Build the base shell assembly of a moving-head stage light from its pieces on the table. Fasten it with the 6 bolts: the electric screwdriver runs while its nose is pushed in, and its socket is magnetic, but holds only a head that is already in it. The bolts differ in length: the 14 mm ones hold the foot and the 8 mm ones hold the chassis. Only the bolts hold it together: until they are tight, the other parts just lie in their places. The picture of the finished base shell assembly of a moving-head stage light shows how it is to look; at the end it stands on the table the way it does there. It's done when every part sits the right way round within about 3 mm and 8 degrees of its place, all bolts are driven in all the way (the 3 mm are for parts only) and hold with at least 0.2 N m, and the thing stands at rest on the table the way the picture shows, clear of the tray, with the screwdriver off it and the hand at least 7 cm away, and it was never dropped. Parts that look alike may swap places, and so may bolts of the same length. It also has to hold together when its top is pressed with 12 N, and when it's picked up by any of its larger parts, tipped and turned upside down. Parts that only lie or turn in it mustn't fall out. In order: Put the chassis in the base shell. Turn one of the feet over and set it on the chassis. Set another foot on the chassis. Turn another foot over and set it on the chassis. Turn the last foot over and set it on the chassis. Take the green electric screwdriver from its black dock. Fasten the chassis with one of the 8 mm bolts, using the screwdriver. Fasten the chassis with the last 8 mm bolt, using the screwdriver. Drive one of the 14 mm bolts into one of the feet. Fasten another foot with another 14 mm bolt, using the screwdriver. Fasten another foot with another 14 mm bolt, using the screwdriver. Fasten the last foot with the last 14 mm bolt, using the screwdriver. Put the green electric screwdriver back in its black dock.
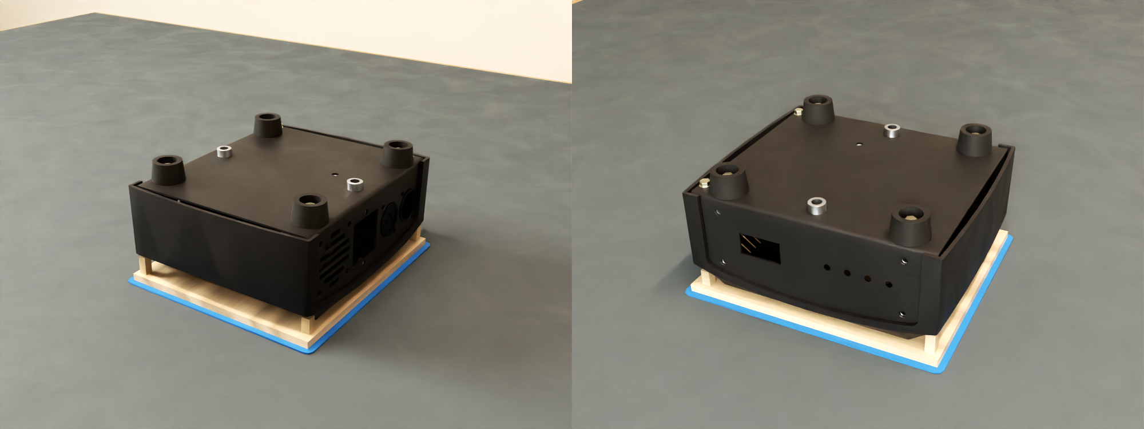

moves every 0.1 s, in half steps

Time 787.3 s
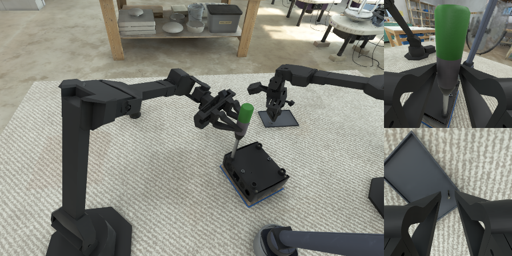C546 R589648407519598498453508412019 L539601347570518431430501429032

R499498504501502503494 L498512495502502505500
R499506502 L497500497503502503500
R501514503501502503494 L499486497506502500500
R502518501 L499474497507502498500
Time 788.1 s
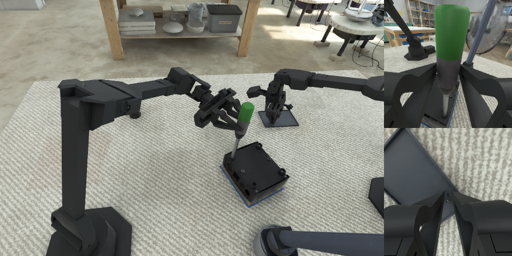C546 R590652407519598498453508412011 L540601347570519431430501429032

R501502503 L503424499507498492500
R501500503 L512408509508492490500
R500500504502502501489 L522396519509484488500
L543406538508476490500
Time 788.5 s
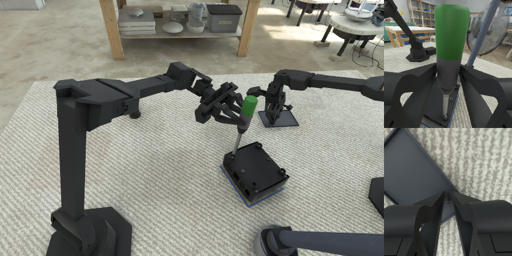C546 R589653407518598498452507412007 L541595348572519433432501427032

L561422554505466493500
L574428563505460493500
L582430566505458491500
L583428569505456491500
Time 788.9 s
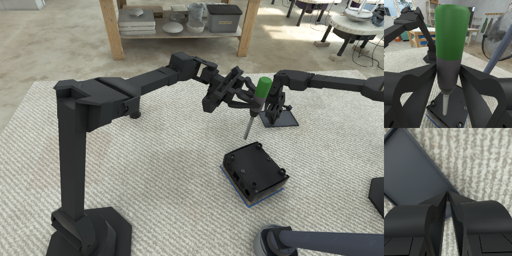C546 R589653407519598498452507412002 L551587358584520449448501415032

L583426569505456491500
L583424569505454491500
L583422569505454491500
L580424565505456491500
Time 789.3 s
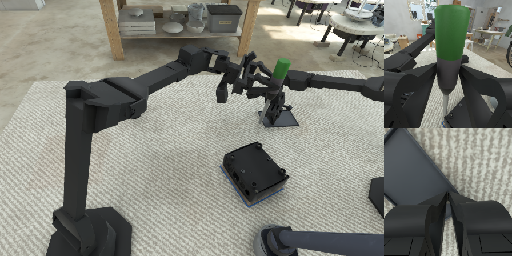C546 R589653407519598498452507412002 L564581369594520472471502404032

L573426561507460492500
L558432548507468492500
L542438536507476492500
L526448521
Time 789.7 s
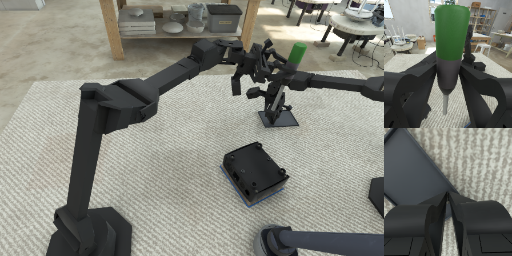C546 R589653407519598498452507412002 L574575378598520491490503401032

hold
L506462502505496493500
hold
hold
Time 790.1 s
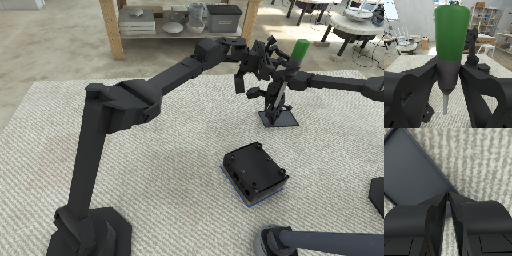C546 R589653407519598498452507412002 L576574380598520494493504400032

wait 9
R503492508
R499472508505502504500 L500468494
R496450511506500507500 L498472493502500494500
R497438507505498510500 L498476493501500496500
R497428503502494516500 L498480493
R493420502501488526500
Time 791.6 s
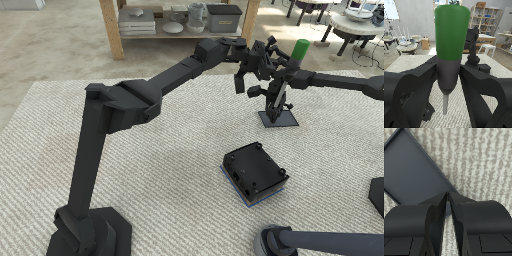C546 R589650407517599497454506412002 L576574380598520495494504400032

R491424495496480537500 L498480493
R488428491493474546500
R486432486490468554500
R486436482488466558500
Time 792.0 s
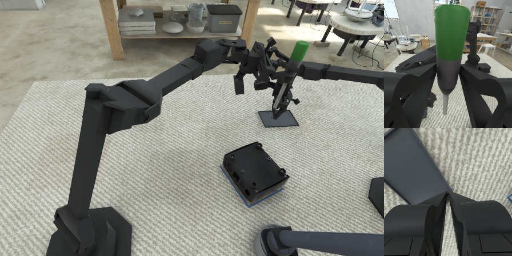C546 R588644404498600492468491406002 L576575380598520494494503400032

R483438478487466561500
R482438476485466561500
R482440474483468560500
R481450471482468557500
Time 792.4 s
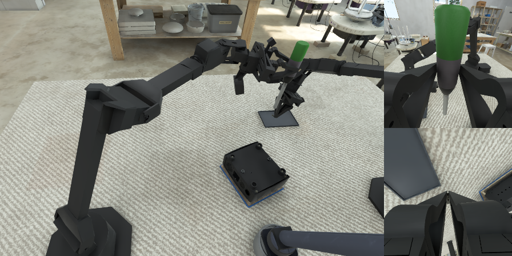C546 R586640400474594479491477403002 L576575380598520494494503400032

R482458469480468557500
R477452472480466557500
R475448475481466559500
R475452475479464559500
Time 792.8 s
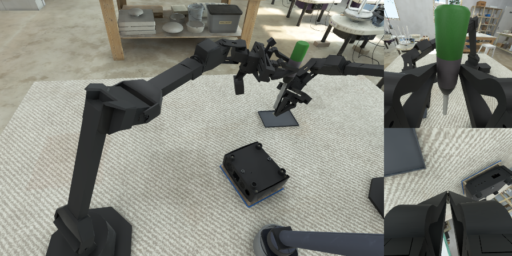C546 R583634395451578460524467409002 L576575380598520494494503400032

R475452477481464559500
R475450477481464559500
R473448475481464559500
R474448473479464559500
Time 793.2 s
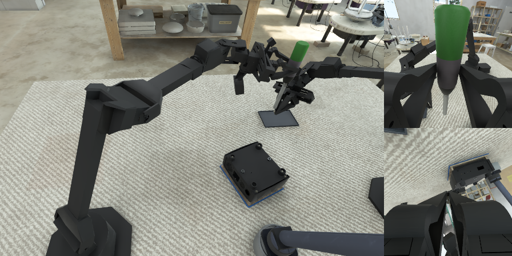C546 R580629390441555440553470421002 L576575380598520494494503400032

R472448472481464559500
R472448472481462559500
R470448471482464557500
R471450469484466552500
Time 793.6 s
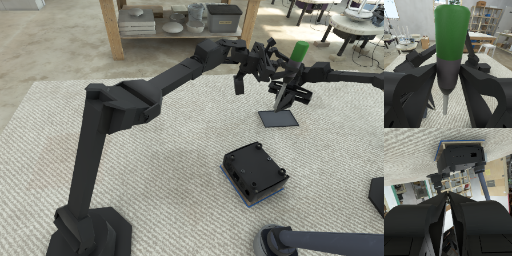C546 R576623385442528423575482437002 L576575380598520494494503400032

R472450468489470545500
R476448467495478535500
R480448469499486525500
R483456476
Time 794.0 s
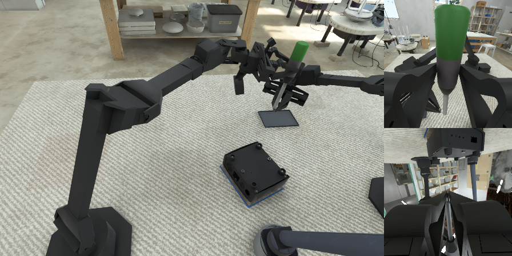C546 R573618380449513415585494448002 L576575380598520494494503400032

R487464484503498510500
hold
hold
hold
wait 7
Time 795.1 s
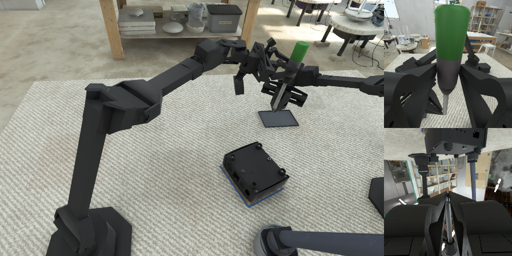C546 R572617378450511414586495449002 L576575380598520494494503400032

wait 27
R496472499
hold
hold
hold
hold
hold
hold
hold
hold
hold
hold
hold
hold
hold
hold
hold
hold
hold
hold
R496482499
R496494499500500504500
R496500499499500504500
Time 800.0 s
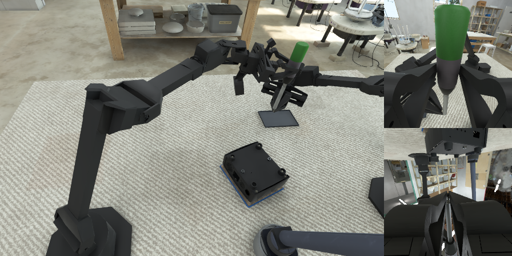C546 R571617378450511414586496449002 L576576380598520494494503400032

R494502498
R494488493499500504500
R493468491502500505500
R494460489504500506500
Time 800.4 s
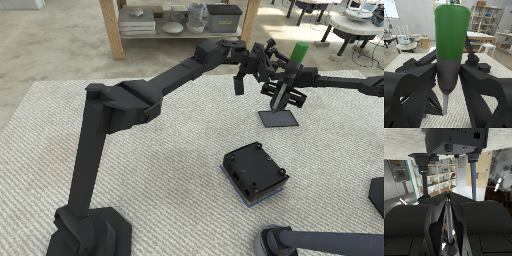C546 R571618378450510414586495449002 L576576380598520494494503400032

R493456491
R495452492
R494454493505502508500
R494458493
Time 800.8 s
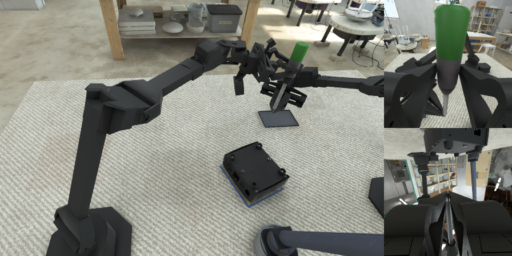C546 R571617377450510414586495449002 L576576380598520494494503400032

R495458492
R495458492507500509500
R495458492
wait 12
R496458494
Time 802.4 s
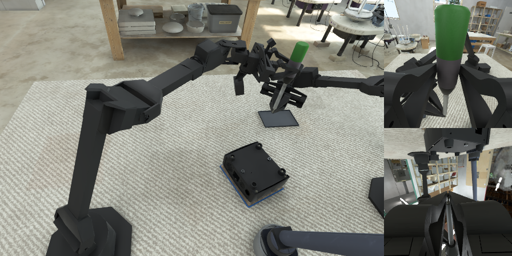C546 R570616377449510414586495449002 L576576380598520494494503400032

R495456496510500508500
R496454499514500508500
R497452501520500504500
R497452503525500501500
R496452505530500499500
